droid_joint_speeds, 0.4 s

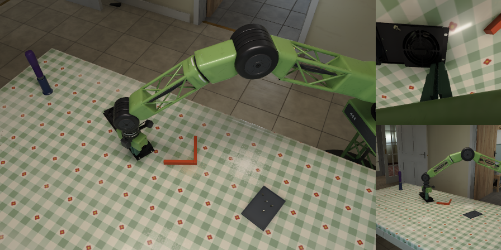R joints 8 63 62 0 55 -47, 1088 -148 25, -1 0 -100, -63 78 1, 4. Torso joints 605. Base. Camera 1068 584 1084, -16 -60 -78, -97 25 0

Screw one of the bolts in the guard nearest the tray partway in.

[0.00, 0.00, 0.00, 0.00, 0.00, 0.00, 1.00, 0.000, 0.000, 0.000, 0.000]
